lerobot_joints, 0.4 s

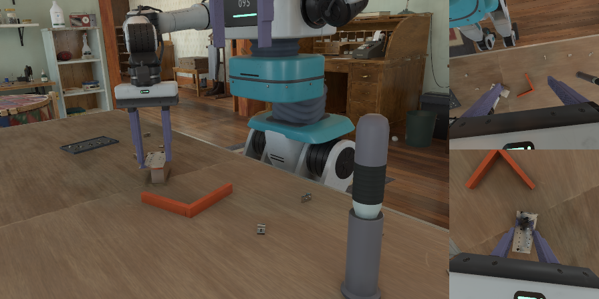R joints 85 -5 -94 63 -93 84 13, 487 75 55, 0 1 -100, 81 -58 -1, 53. L joints -26 131 48 114 129 -88 49, 364 249 301, 0 0 -100, 0 100 0, 128. Torso joints 309. Base. Camera 829 835 323, -55 -78 -30, -81 59 -5
{"right_j1.pos": 84.9, "right_j2.pos": -4.8, "right_j3.pos": -94.4, "right_j4.pos": 62.6, "right_j5.pos": -92.5, "right_j6.pos": 84.0, "right_j7.pos": 13.4, "right_grip.pos": 41, "left_j1.pos": -26.0, "left_j2.pos": 130.8, "left_j3.pos": 48.5, "left_j4.pos": 114.2, "left_j5.pos": 128.7, "left_j6.pos": -87.5, "left_j7.pos": 49.3, "left_grip.pos": 100, "t1.pos": 309.4, "forward.pos": 0.0, "left.pos": 0.0, "turn_left.pos": 0.0}

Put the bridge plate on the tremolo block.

{"right_j1.pos": 84.9, "right_j2.pos": -4.5, "right_j3.pos": -94.4, "right_j4.pos": 62.8, "right_j5.pos": -92.6, "right_j6.pos": 83.9, "right_j7.pos": 13.1, "right_grip.pos": 33, "left_j1.pos": -26.1, "left_j2.pos": 130.8, "left_j3.pos": 48.5, "left_j4.pos": 114.2, "left_j5.pos": 128.7, "left_j6.pos": -87.5, "left_j7.pos": 49.3, "left_grip.pos": 100, "t1.pos": 309.4, "forward.pos": -0.1, "left.pos": 0.0, "turn_left.pos": 0.0}
